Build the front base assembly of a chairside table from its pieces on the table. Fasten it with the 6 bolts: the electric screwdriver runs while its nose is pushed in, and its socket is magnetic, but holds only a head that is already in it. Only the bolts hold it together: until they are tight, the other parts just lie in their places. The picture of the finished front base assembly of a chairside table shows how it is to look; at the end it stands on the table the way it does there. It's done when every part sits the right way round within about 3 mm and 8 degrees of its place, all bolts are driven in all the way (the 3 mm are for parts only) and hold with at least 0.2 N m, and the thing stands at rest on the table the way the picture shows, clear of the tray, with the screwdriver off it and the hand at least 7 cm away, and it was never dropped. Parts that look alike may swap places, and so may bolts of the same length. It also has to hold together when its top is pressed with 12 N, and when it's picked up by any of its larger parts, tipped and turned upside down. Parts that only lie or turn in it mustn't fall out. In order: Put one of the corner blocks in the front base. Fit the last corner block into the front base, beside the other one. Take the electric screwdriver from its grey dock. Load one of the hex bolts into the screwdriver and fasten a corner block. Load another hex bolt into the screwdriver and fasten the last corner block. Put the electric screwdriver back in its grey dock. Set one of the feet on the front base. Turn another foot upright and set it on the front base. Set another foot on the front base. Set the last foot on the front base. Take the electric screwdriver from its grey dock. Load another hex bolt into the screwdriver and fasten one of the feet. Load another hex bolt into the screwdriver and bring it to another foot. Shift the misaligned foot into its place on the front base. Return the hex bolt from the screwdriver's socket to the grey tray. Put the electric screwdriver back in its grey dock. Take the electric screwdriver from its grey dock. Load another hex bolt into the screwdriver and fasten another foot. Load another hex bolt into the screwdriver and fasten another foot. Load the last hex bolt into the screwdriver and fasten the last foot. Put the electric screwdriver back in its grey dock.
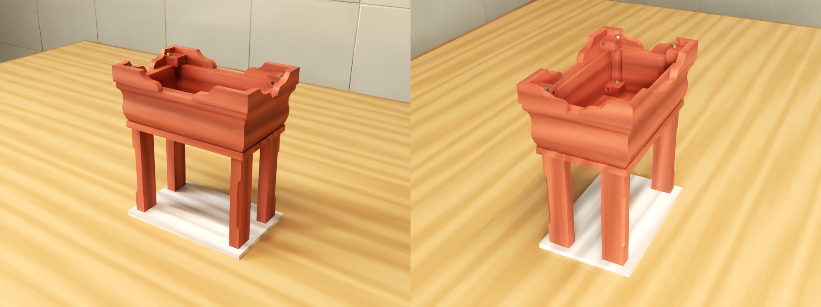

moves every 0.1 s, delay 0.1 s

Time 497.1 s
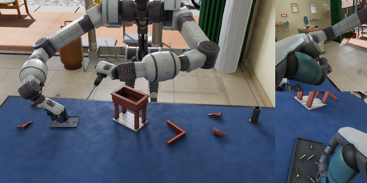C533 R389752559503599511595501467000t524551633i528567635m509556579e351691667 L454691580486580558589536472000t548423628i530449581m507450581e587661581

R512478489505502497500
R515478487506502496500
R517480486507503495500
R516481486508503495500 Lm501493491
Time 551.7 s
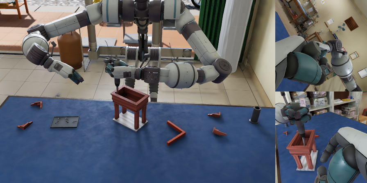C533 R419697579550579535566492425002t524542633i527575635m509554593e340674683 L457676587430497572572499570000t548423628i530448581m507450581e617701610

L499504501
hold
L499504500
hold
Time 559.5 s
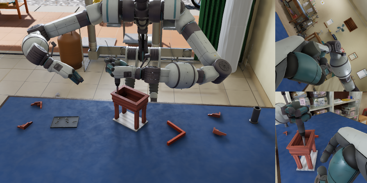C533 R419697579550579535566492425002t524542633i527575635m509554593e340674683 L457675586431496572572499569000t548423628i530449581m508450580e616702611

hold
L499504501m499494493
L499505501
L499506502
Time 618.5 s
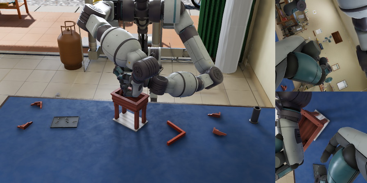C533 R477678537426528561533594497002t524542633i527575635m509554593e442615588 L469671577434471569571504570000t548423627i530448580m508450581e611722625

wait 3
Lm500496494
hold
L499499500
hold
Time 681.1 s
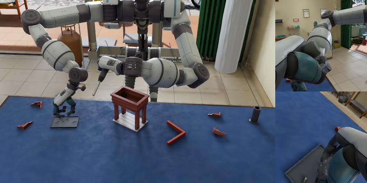C533 R396750568508599492407504462002t524542633i527575635m509554593e344643654 L455683580476576560590541484000t548420626i530448580m507450580e579698592

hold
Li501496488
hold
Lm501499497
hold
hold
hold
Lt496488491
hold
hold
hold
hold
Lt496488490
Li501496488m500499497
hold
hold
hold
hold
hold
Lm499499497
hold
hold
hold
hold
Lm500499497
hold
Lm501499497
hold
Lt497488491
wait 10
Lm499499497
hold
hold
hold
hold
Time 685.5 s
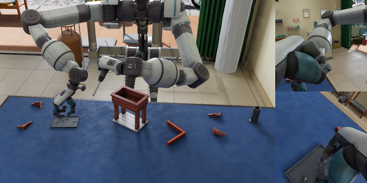C533 R396750568508599492407504462002t524542633i527575635m509554593e344643654 L455683580476576560590541484000t547420626i530448580m507450580e579698592

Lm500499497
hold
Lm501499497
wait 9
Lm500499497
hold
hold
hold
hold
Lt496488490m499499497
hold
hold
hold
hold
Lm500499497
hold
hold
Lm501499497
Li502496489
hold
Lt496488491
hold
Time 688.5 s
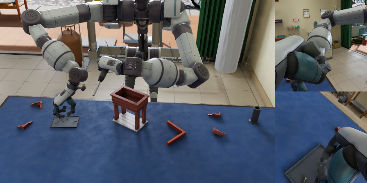C533 R396750568508599492407504462002t524542633i527575635m509554593e344643654 L455683580476576560590541484000t548420626i530448580m508450580e579698592

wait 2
Li501496489
hold
R497498498503492498500 L502493498m499499496
R491497495507480496500e491491519 L506485496
R487496494509471494500 L506487497498501499500
R488496495509468494500e488498529 L502500501497504498500i500496489
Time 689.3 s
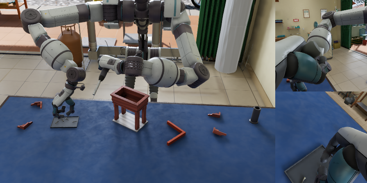C533 R395749567512599500416510447002t524542633i527575635m509554593e342641659 L457679579475576560590541484000t548420626i530448580m507450580e580696591

R491496495508467494500 L497513504497506498500e492496499
R491497494506467494500e492502523 L493520505496507498500
R491496493503466494500 L493519505496506498500m500498497
R491500497502466495500 L495520505497505498500
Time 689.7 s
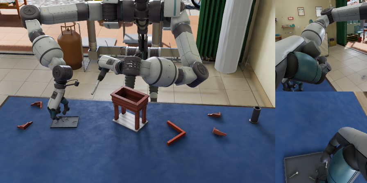C533 R391747565515597517449522417002t524542633i527575635m509554593e339641668 L456684580482579558589538476000t547420626i530448580m507450580e576696591

R491497496500466495500 L497510503
R492496496498466495500e497497509 L499503501498501500500i501496488m501499497
R493497497497467495500
R493497497495469495500
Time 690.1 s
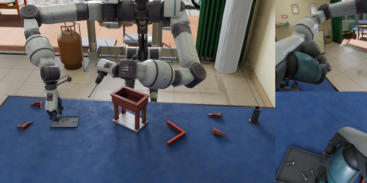C533 R387747564510597523494524403002t524542633i527575635m509554593e337640672 L455689581485580558589537472000t547420626i530448580m508450580e575698591

R492497497494470495500
R491499497493470496500
R491500497491470496500e498516508
R491500497490471496500e498523510
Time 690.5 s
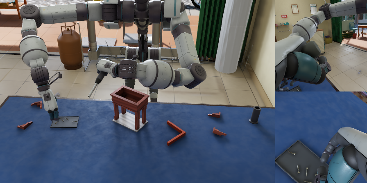C533 R384746563506598518536515408002t524542633i527575635m509554593e337644674 L455689581485580558589537472000t547420626i530448580m508450580e575698591

R489504499490473496500 Li501496489
R492509499492481497500
R495515500496490498500
R499512500 Lm500499497
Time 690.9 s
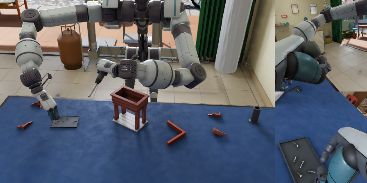C533 R380749562505600507564502423002t524542633i527575635m509554593e337650676 L455689581485580558589537472000t547420626i530448580m508450580e575698591

hold
hold
Li502496488
hold
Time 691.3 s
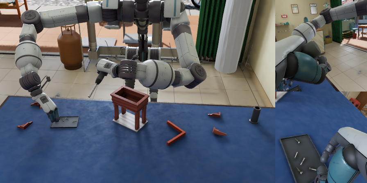C533 R380751562506600507565502424002t524542633i527575635m509554593e337650675 L455689581485580558589537472000t547420626i530448580m508450580e575698591

L500499500m499498497
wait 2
Li501496489
hold
Lm500499497
hold
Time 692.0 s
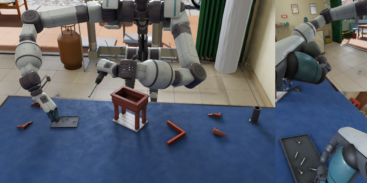C533 R380751562506600507565502424002t524542633i527575635m509554593e337650675 L455689581485580558589537472000t547420626i530448580m508450580e575698591

hold
hold
Lm501499497
hold
hold
Lt497488491
Li501496489
Lm500499497
Lt496488491
Li500496488
Lm499499497
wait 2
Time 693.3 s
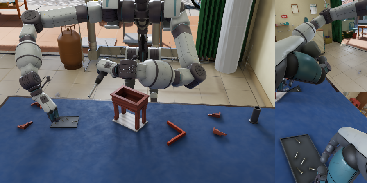C533 R380751562506600507565502424002t524542633i527575635m509554593e337650675 L455689581485580558589537472000t547420626i530448580m507450580e575698591

hold
hold
hold
hold
Li501496489m501499497
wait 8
Li501496489
Lm500498497
hold
hold
hold
hold
Lm499499497
hold
hold
hold
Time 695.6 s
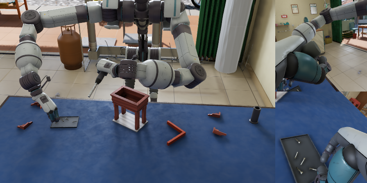C533 R380751562506600507565502424002t524542633i527575635m509554593e337650675 L455689581485580558589537472000t547420626i530448580m507450580e575698591

Lm500499497
hold
Li502496488
hold
Lm501499497
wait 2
Li501496489
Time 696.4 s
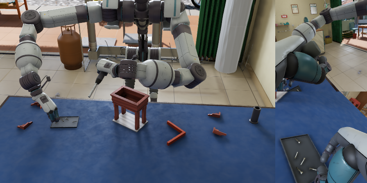C533 R380751562506600507565502424002t524542633i527575635m509554593e337650675 L455689581485580558589537472000t548420626i530448580m508450581e575698591

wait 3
Lm499499496
hold
Li500496489
R500502501500501500500
R502508504500504500500
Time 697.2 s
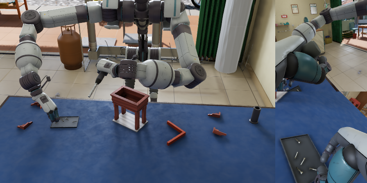C533 R380751562506600507565502424002t524542633i527575635m509554593e337650675 L455689581485580558589537472000t548420626i530448580m507450580e575698591

R503513506501507500500
R503515505501508500500
R502513502500506500500 Lm501498497
R501510501500503500500
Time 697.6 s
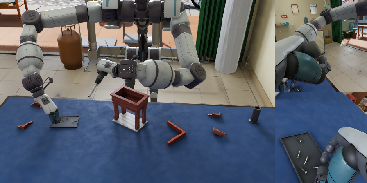C533 R381756563506599508558503419002t524542633i527575635m509554593e337651676 L455689581485580558589537472000t547420626i530448580m507450580e575698591

R500506500 Li501496489
R500504500
R500504500
R500504500
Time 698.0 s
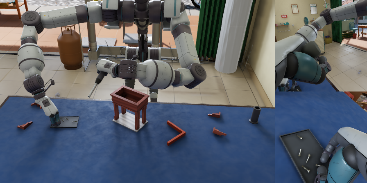C533 R381759563507599508557503418002t524542633i527575635m509554593e337652676 L455689581485580558589537472000t547420626i530448580m508450580e575698591

R500504500 Lm500499497
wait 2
Li501496489
hold
Rt500503499i500498499m500500499
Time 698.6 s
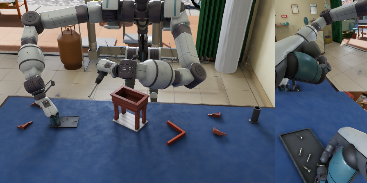C533 R381759563507599508557503418001t524542633i527574635m509554593e337652675 L455689581485580558589537472000t547420626i530448580m508450580e575698591

Rt500506498i501494498m500499496
Rt501509496i502492496
Rt501507497i501494497m500500496
R500500500t499496503i499503503m500501503
Rt499496503i499503503 Li502496489m499499497
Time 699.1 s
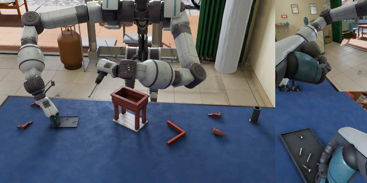C533 R381760563507599508557503418000t525550630i528568631m509554588e337652675 L455689581485580558589537472000t547420626i530448580m508450580e575698591

Rt500499502i500500502m500501501
Rt500502499i500498500m500500497
Rt500503499i500497499m500500496
Rt500504499i500497499m500500496
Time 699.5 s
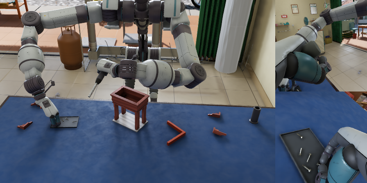C533 R381760563507599508557503418000t525548632i528568634m509554589e337652675 L455689581485580558589537472000t548420626i530448580m507450580e575698591

Rt500504499i500497499m500500496 Li501496489m500499497
Ri501497499m500500496
Rt501503499i501496499
R500499500t501504499m500500498
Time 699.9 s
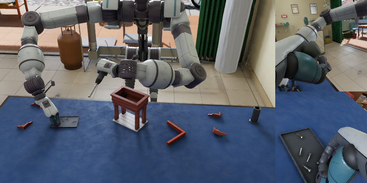C533 R381760563507599508557503418000t524550632i528567634m509554584e337652675 L455689581485580558589537472000t548420626i530448580m507450580e575698591

R500497500i500496498 Lm501499497
R499494500t500505498i500495498m500501498
R499492500t501506497i501494497
R500491500i501493497m500501498
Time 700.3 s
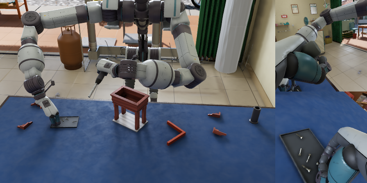C533 R381758563506599508557503418000t525550632i528566634m509555582e337652676 L455689581485580558589537472000t548420626i530448580m508450580e575698591

R501490501t501507496m500500498
R500489501t501508496i502492496
R500488501m500500498 Li500496489m500498497
R500490500
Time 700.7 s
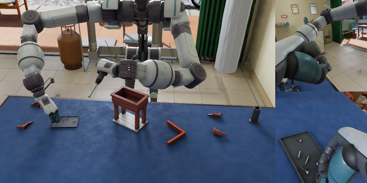C533 R381754564507599508557503418000t525550632i528566635m509555580e336651678 L455689581485580558589537472000t548420626i530448580m508450580e575698591

Lm499498497
hold
hold
Lm500499497
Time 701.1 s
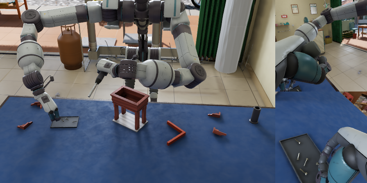C533 R381752564507599508557503418000t525550633i529566635m509556579e336650678 L455689581485580558589537472000t547420625i530448580m507450580e575698591

Lt496488490
Li501496488
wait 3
Lm501499497
Li502496489
hold
Lm500499497
Lt496488491
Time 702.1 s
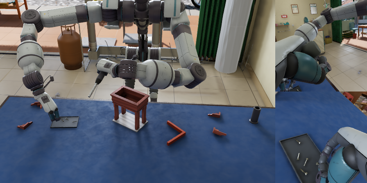C533 R381752564507599508557503418000t525550633i529566635m509556579e336650678 L455689581485580558589537472000t548420626i530448580m508450580e575698591

hold
hold
Li501496489
Rt502508496
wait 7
Li500496489m499499497
hold
hold
Lm500499497
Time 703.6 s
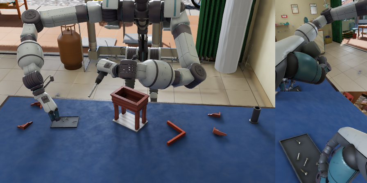C533 R381752564507599508557503418000t525550633i529566635m509556579e336650678 L455689581485580558589537472000t547420626i530448580m507450580e575698591

hold
R501499500 Li501496489
R504492497
R508483494501500498500
R512478489503498497500 Lm501499497
R515478487505497496500
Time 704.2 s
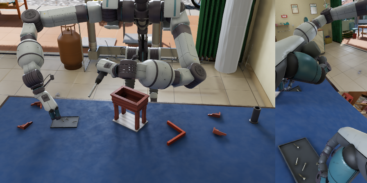C533 R384747562509599510558503418000t525550633i529566635m509556579e336650677 L455689581485580558589537472000t547420626i530448580m507450580e575698591

R517479484505497495500e506496479
R517481484505497495500 Li502496489
R516483485505497495500 Lm500499497
R516486488506497495500
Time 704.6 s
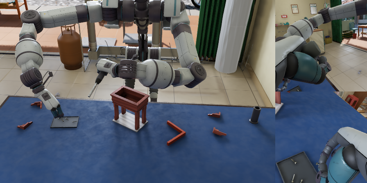C533 R391739556515597517561504421000t525550633i529566635m509556579e339649668 L455689581485580558589537472000t548420626i530448580m508450580e575697591

R515485488505497495500
R515486488505497495500
R515487488506497495500 Lt496489491i501496489
R515487487506497495500
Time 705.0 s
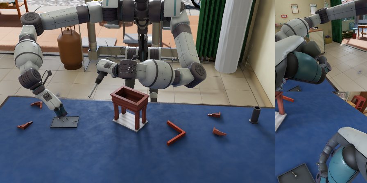C533 R397733551521595525565506424000t525550633i529566635m509556579e342649660 L455689581485580558589537472000t548420626i530448580m508450580e575697591

R515487487506497495500
R516487487506497494500e511499475
R516487487506496494500
R516486486507496495500t503508496
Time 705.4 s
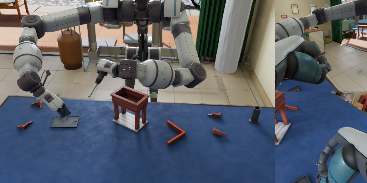C533 R404728546527590534569507428000t525550633i529566635m509556579e346650650 L455689581485580558589537472000t548420625i530448580m508450580e575698591

R517485485507496495500 Lm499499497
R517486485507496494500
R516486486507496494500
R516484485508496494500 Li501496489m500499497
